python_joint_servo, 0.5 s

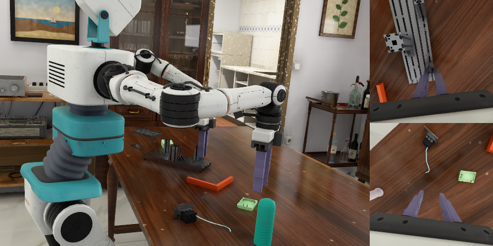R joints 112 96 -108 102 -91 94 66, 342 -539 908, 0 0 -100, 87 50 0, 50. L joints 99 -5 -130 52 -56 65 167, 557 5 815, 0 -1 -100, 87 50 0, 17. Torso joints 331. Base. Camera -438 -1248 1292, 57 80 -21, 82 -57 7
right.servo_j([1.951, 1.669, -1.883, 1.772, -1.596, 1.641, 1.155])
right.gripper.move(0.050)
left.servo_j([1.720, -0.092, -2.261, 0.914, -0.975, 1.139, 2.911])
left.gripper.move(0.017)
torso.move(0.331)
base.move(0.000, 0.000, 0.000)

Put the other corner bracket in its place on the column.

left.servo_j([1.706, -0.097, -2.265, 0.902, -0.978, 1.135, 2.908])
left.gripper.move(0.000)
